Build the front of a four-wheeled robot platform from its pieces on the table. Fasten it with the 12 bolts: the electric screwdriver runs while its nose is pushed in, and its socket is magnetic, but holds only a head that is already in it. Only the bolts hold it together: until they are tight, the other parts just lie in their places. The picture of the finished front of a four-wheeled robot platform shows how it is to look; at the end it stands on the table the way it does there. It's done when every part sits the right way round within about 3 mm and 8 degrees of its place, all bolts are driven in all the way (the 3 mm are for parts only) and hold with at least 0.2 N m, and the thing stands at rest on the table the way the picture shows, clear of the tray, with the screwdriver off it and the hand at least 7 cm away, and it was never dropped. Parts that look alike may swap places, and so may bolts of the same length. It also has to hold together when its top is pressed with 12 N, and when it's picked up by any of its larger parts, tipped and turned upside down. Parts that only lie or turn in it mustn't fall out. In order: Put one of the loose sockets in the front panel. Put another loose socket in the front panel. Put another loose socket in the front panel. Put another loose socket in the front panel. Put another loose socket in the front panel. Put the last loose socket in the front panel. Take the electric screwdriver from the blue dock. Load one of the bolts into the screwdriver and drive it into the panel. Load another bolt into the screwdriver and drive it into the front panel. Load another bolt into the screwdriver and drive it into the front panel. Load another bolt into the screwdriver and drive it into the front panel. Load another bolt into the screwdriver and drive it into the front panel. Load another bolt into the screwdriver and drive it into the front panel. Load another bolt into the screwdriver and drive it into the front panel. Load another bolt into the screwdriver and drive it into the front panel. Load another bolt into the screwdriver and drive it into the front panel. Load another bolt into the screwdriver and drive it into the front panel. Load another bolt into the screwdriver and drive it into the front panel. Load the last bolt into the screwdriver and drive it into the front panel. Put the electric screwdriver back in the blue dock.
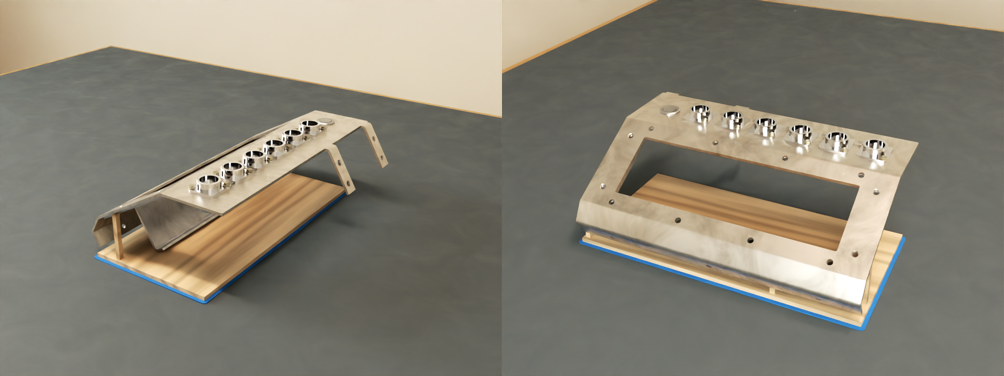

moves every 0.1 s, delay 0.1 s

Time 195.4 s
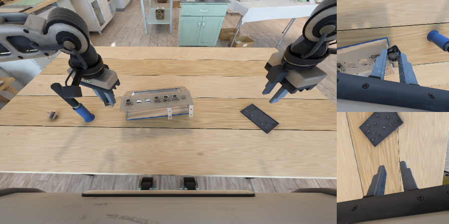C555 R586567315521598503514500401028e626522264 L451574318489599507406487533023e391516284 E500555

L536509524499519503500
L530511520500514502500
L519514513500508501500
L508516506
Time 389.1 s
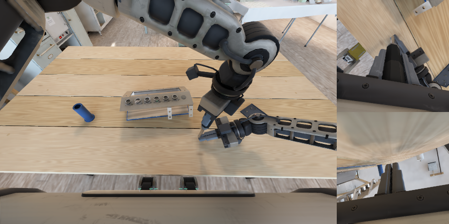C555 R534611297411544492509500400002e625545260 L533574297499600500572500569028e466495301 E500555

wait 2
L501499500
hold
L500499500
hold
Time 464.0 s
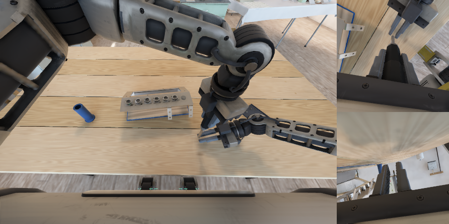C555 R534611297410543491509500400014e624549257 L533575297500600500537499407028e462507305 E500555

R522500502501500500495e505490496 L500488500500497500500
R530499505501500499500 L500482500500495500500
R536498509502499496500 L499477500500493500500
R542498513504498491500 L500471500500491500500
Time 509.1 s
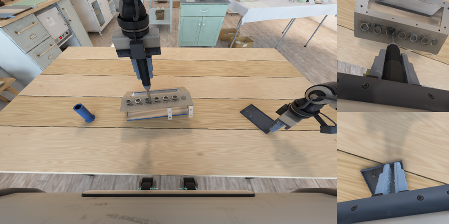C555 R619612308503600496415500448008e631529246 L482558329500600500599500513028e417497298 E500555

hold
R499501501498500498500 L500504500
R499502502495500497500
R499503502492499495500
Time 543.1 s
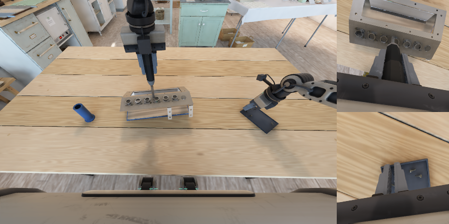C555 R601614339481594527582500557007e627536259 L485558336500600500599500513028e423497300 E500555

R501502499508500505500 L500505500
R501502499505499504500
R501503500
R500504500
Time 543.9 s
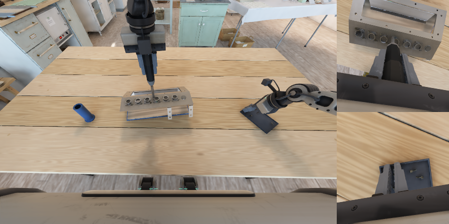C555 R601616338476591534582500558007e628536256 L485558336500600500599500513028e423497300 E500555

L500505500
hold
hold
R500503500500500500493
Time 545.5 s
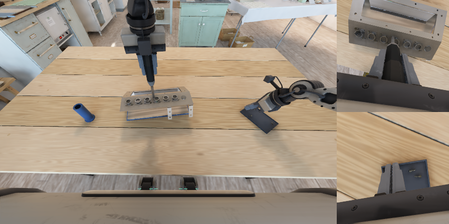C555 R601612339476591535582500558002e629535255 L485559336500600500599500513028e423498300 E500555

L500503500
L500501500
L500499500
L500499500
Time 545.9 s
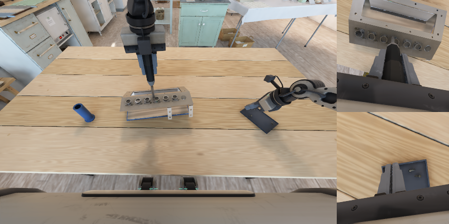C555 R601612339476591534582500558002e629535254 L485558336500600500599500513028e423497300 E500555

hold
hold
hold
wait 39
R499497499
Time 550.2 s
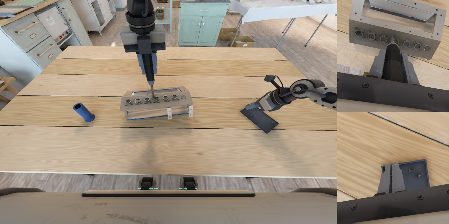C555 R601612339476591534582500558002e629535254 L485558336500600500599500513028e423497300 E500555

R498489498500498500500
R494486495502492498500
R487490491504482497500
R483497488505474496500
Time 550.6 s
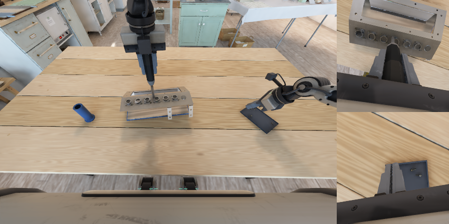C555 R599608337474590534576497565002e629533253 L485558336500600500599500513028e423497300 E500555

R482501487506471495500
R482502487507469495500
R482502488508469496500
R483501489508469497500
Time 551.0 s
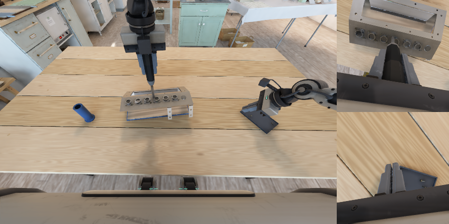C555 R592608331467589530541485590002e630533251 L485558336500600500599500513028e423497300 E500555

R485501490509469496500e500497500
R486502490510469496500
R485502490511470497500
R485502489511470498500 L500497500
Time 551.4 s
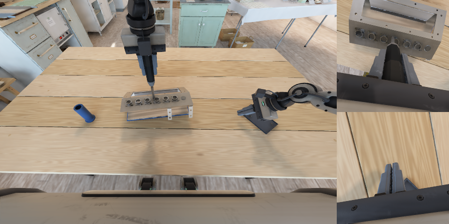C555 R585609327459588525497471596002e630533251 L485559336500600500599500513028e423498300 E500555

R486501489512470498500 L500491500500499500500
R486500490513470498500 L501485498500498500500
R486500490513470499500 L504483496500498500500
R486501490514470499500 L511488491500497500500
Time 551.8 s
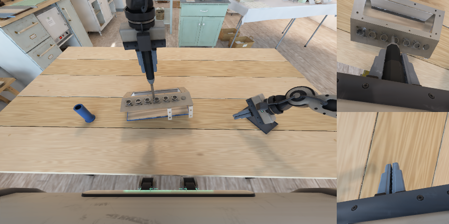C555 R578609322450584520452454575002e630534250 L486554335500600500599500515028e423496300 E500555

R486502491514471500500 L520495484500496500500
R487501491515471500500 L529498476500495500500
R487500491516471500500 L535499472500493500500
R487501490516472500500 L539499469500491500500
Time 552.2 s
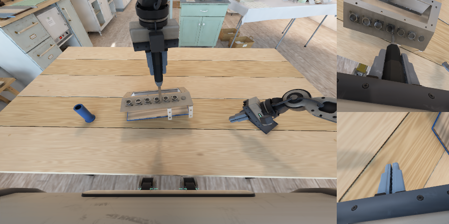C555 R573610319444581515429443542002e630535250 L495553327500600500598500522028e427493300 E500555

R487501490516472501500 L540500467500491500500
R486501490517472502500 L540499465500491500500
R486501490518473502500 L539498465499490500500
R486501490518473502500 L539498467500490500500
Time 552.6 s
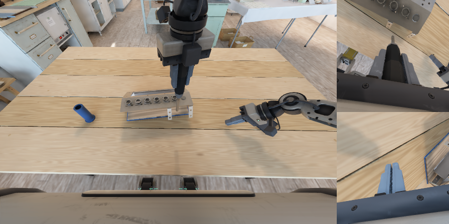C555 R567610314437577510423437495002e629536250 L512553313500600500594500535028e440490301 E500555

R486500490519473502500 L538499469500491499500
R486500490519474503500 L534500472500492499500
R486500490519474504500 L527503478500493500500
R486501490520474504500 L519506485500494500500
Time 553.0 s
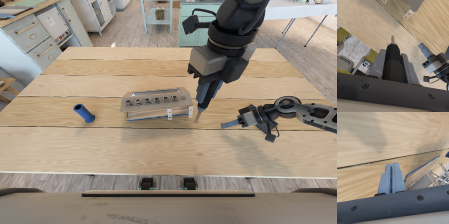C555 R561611310431572505436442450002e629538250 L528553300500600500588500547028e455487299 E500555

R486501490521475504500e499503503 L512509491500495499500
R485501489521476505500 L507511495500497499500
R484501489521476505500 L504512497500498500500
R483501487521476506500 L503512499500498500500
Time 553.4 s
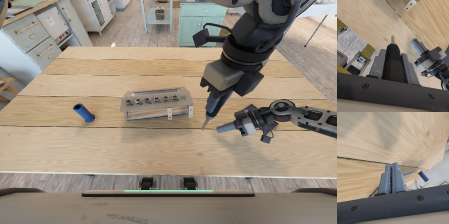C555 R554611305425566499469463413002e628540251 L533558297500600500585500553028e462488298 E500555

R482501487522477506500 L501513499500498500500
R481501487522479506500 L500513499500498500500
R481501488521480506500 L500512500
R480501490516484505500 L500511501500499500500
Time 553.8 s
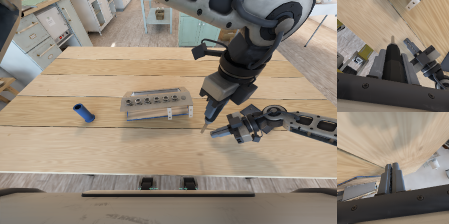C555 R547611300421561495498488401002e628543251 L533563296500600500584500555028e463489299 E500555

R477501492508492503500 L500511501500498500500
R476502493503498501500 L500512500
R477501495 L500512499500499500500e504502500
R483500498 L500511500
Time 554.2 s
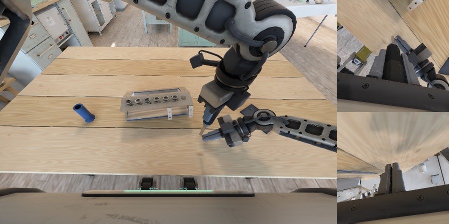C555 R537612297419559493509500400002e626547253 L533569297500600500582500557028e464492300 E500555

R492500500 L500509500
L500507500
hold
hold
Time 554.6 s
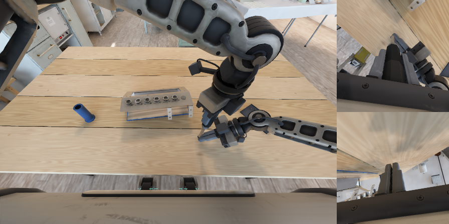C555 R534612296419559493509500400002e625548255 L533573297500600500582500557028e465493300 E500555

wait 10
L500500499
L500503499
L500505499
R500499500 L500505499
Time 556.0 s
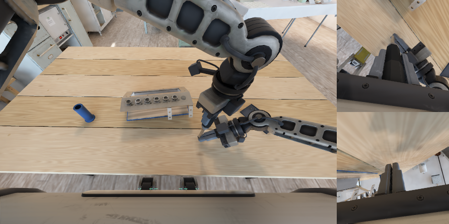C555 R534612296419559493509500400002e625548254 L533573297500600500582500557028e466493300 E500555

L500504500
L500502501
L500501501
hold
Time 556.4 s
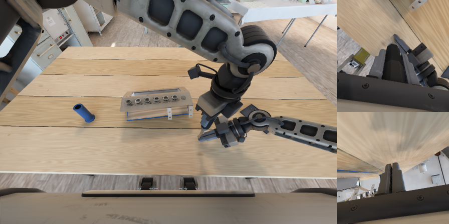C555 R534611296419559493509500400002e625548254 L533575297500600500582500557028e466494300 E500555

R500500500500499500500 L499500499
L500500499
R500499500 L501500500
hold
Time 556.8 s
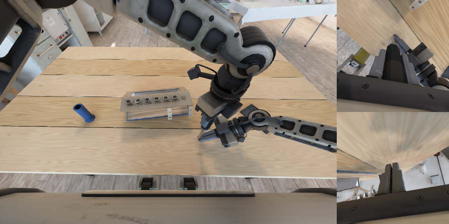C555 R534612296419559492510500400002e625549255 L533575296500600500582500557028e466494300 E500555

L500500500
hold
hold
L500501500
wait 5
L500500500500504500500
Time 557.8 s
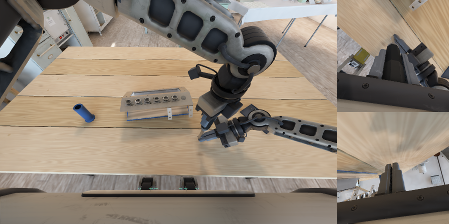C555 R534612296420559492509500400002e625548255 L533575296500600500582500557028e466494300 E500555

L500500500500510500500
L500500501500514500500
L500500500500515500500
L500499500500515499500
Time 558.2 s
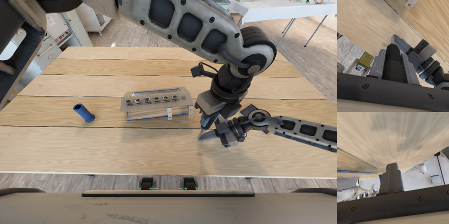C555 R534611296419559492509500400000e625548255 L533576297499600500590501544028e466495301 E500555

L500499500500515499500
L501499500500515500500
L501499500500515500500
L500499500500515500500
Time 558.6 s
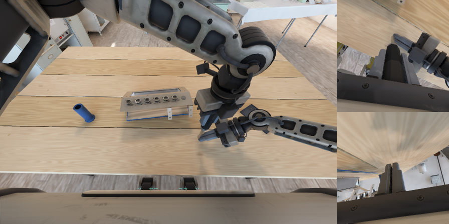C555 R534611296419559493509500400000e625548255 L533576297499600500598501520028e465497302 E500555

L500499499500515499500
L500499499501514499500
L501499500500514500500
L501499500500515500500
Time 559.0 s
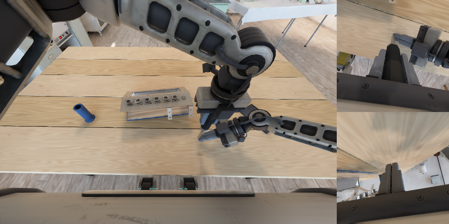C555 R534611296419559492509500400001e625548255 L533576296500600500600500501028e465498302 E500555

L500499500500515499500
L500499500500511499500
hold
hold
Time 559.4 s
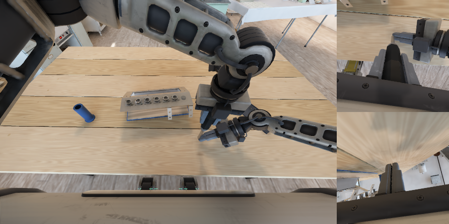C555 R534611296419559492510500400000e625548255 L533576296500600500598500482028e465499303 E500555

hold
hold
hold
hold
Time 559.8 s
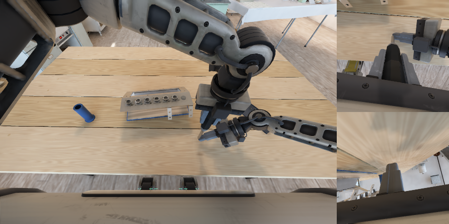C555 R534611296419559492510500400000e625548255 L533576296500600500598500483028e465499303 E500555

L500499500500501500500
hold
hold
hold
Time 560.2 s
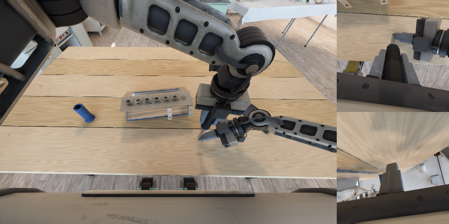C555 R534611296419559492509500400000e625548255 L533576296500600499598500482028e464499303 E500555

hold
L500499500501500500500
hold
hold
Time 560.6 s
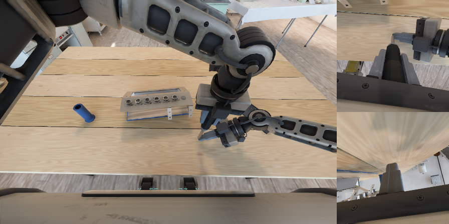C555 R534611296419559492509500400000e625548255 L533576296500600500598500482028e465499303 E500555

hold
hold
hold
hold
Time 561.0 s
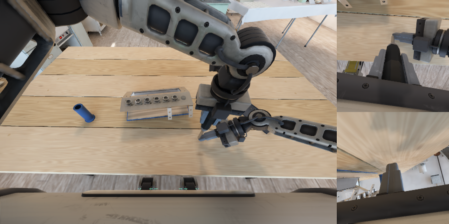C555 R534611296419559492510500400000e625548255 L533576296500600500598500482028e465499303 E500555

hold
hold
hold
hold
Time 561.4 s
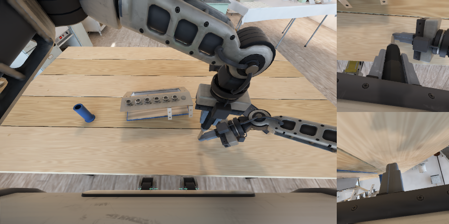C555 R534611296419559492510500400000e625548255 L533576296500600500598500482028e464499303 E500555

hold
R500501500500500500514
hold
hold
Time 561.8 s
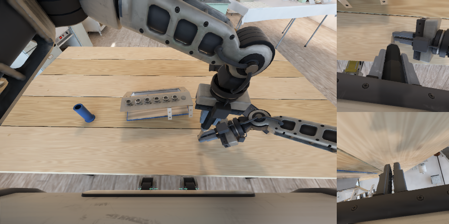C555 R534612296419559492509500400014e625548255 L533576297500600500598500482028e464499303 E500555

hold
hold
R507500500 L500496500
R517500501500500500495 L500491499500499500500
R526499504499501499500 L501483500
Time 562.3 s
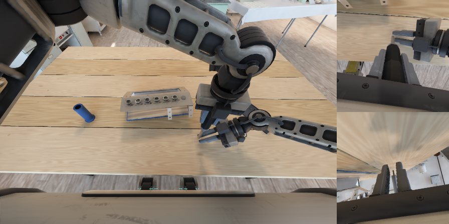C555 R535612296419559492509500400014e625548254 L533575296500600500598500482028e465499303 E500555

R530498507497503498500 L501478500500498500500
R529498509490508496500 L501469500499497500500
R527499510483514492500 L499462501499496500500
R524498511480517490500 L492459507500494500500
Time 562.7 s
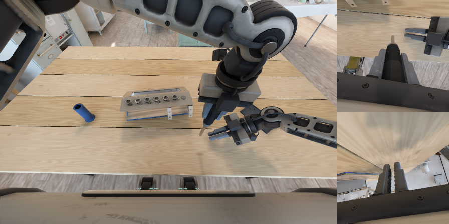C555 R548611299422562493501489401008e628542251 L534564296500600500599500485028e463493301 E500555

R521498511479519489500 L482461515501492500500
R520498511479520489500 L472473524500492500500
R520498511480521489500 L465488530500493500500
R519499510480522489500 L461498533500493500500
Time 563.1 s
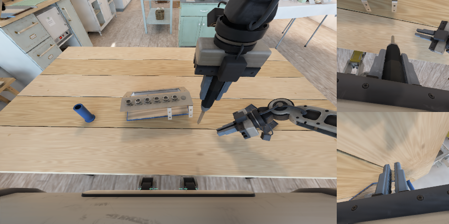C555 R558610304430572494470462412008e629539252 L525550304500600500600500496028e451489300 E500555

R517498510481522490500 L460499533500493500500
R516498510482523490500 L459500532500493501500
R517499509483524489500 L460501532500494501500
R517499509483524489500 L462501530500495500500
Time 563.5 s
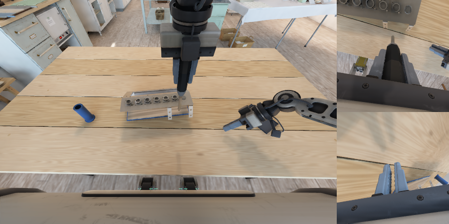C555 R564610308439579494441450436008e629538252 L510550316500600500600500505028e439490301 E500555

R517498508484525490500 L466500526500496500500
R516498508485525490500 L473501521500496500500
R517498509486526490500 L481503516
R516498510487526490500 L490506509
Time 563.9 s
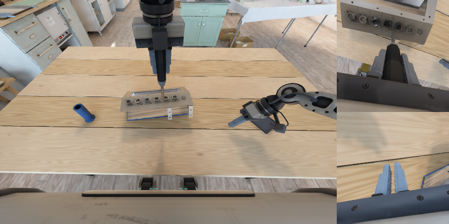C555 R572609312450586495417450475008e629537253 L495551328500600500599500512028e428493300 E500555

R516498509488527490500e499495505 L496508504
R516498509489527490500 L499506501
R517497509489527490500 L500504500
R517498509490528490500
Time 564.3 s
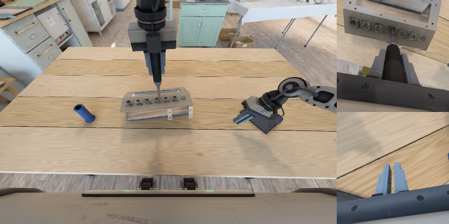C555 R579609316461592496409463518008e628536255 L492555330500600500599500513028e426495300 E500555

R517497509492528490500 L501501500
R517498509493528490500
R518497510493529490500 L500499500
R519497510494529490500
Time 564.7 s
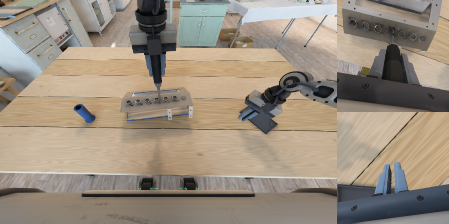C555 R586608320474597498421480558008e628536257 L492556330500600500599500513028e427495301 E500555

R520497511495529491500
R521497511496529491500
R521498511497528491500
R518503510498522492500
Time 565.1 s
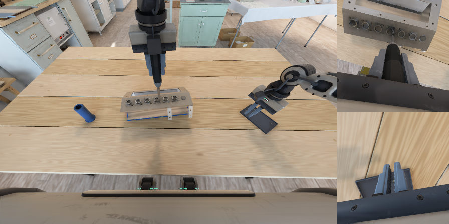C555 R595606324487599498451495587008e627536260 L492556330500600500599500513028e427495301 E500555

R514509508499516495500
R509515504500509497500
R504517501
R501512500
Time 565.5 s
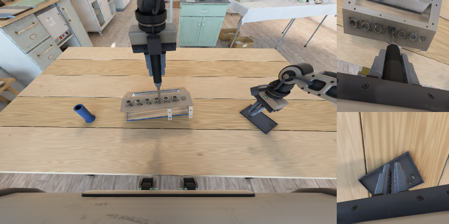C555 R601610328495600499475500597008e626537262 L492556330500600500599500513028e427495301 E500555

R501504500500500500500
hold
R500500500
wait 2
L500500500
L500501500500499500500
